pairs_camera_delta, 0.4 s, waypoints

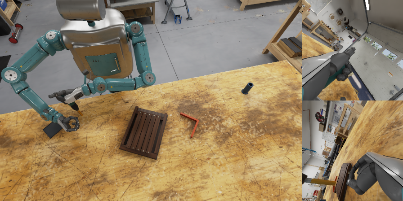R -430 131 935, 96 -27 -4, 26 96 -13, 0, tips 18 39 106, 19 51 108, 7 44 70. L -476 -33 752, -99 -14 6, 14 -81 57, 0, tips 65 -95 80, 22 -32 66, 5 -29 64. Base. Camera 961, -3 -54 -84

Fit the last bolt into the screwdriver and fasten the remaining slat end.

R: position x=+23 y=-15 z=+6 rotation rx=-12.5 ry=+2.1 rz=-10.8 thumb thumb_x=+0 thumb_y=+1 thumb_z=+0 index index_x=+0 index_y=-2 index_z=-2 middle middle_x=+0 middle_y=+0 middle_z=+0 | L: position x=+0 y=+0 z=+0 rotation rx=-0.1 ry=+0.3 rz=-0.3 thumb thumb_x=+0 thumb_y=-1 thumb_z=+0 index index_x=+0 index_y=-3 index_z=-3 middle middle_x=+0 middle_y=-5 middle_z=-7
